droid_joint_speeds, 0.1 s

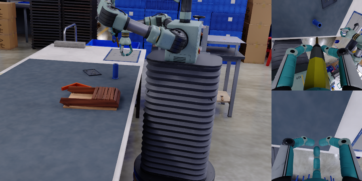R joints 100 60 -111 79 -111 94 -91, 519 -472 98, 0 0 -100, -17 -99 0, 15, tips 0 -15 132, 13 7 133, -13 8 133. L joints 110 24 -82 95 -87 91 8, 454 -29 354, -6 -48 -87, 77 -58 27, 27, tips 0 22 146, 19 -11 145, -18 -11 146. Torso joints 301. Base. Camera -163 1836 652, 23 -92 -33, -96 -26 5

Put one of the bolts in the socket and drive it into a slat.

[0.00, -0.01, 0.00, 0.00, 0.00, 0.01, 0.01, 0.90, 0.000, 0.000, 0.000, 0.000, 0.000, 0.000, 0.000, 0.000, 0.000, -0.01, 0.01, 0.00, 0.00, 0.00, 0.00, -0.02, 0.91, 0.000, 0.000, 0.000, 0.000, 0.000, 0.000, 0.000, 0.000, 0.000, 0.000, 0.004, 0.000, 0.07]
